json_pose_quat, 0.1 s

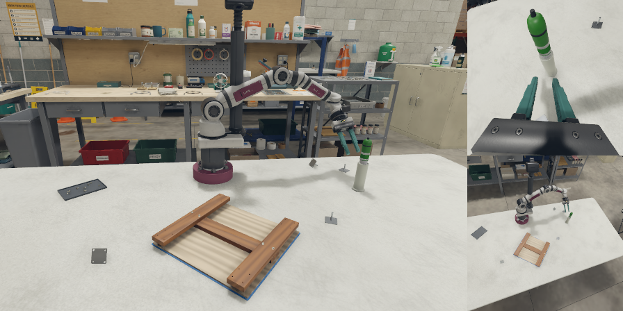R 97 563 894, 67 13 -73, -9 -96 -26, 30. Camera 1093 -66 1278, -92 13 -36, 13 99 2
{"arm": {"position": [0.097, 0.563, 0.894], "rotation": [0.107, -0.925, 0.088, -0.354], "gripper": 0.030}}

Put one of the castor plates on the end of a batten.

{"arm": {"position": [0.085, 0.568, 0.886], "rotation": [0.103, -0.939, 0.137, -0.297]}}
